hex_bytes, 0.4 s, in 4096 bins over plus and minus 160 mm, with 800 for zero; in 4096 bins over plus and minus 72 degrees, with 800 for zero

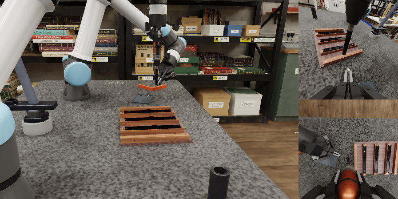R 36 101 1062, 0 100 -1, 10 -1 -100, 34. L 53 255 1130, -42 60 -69, -91 -21 37, 2. Camera 379, 0 30 95, 100 -1 0

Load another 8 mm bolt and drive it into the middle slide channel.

800801800800800800FEC8947299C780F8AF959FFF
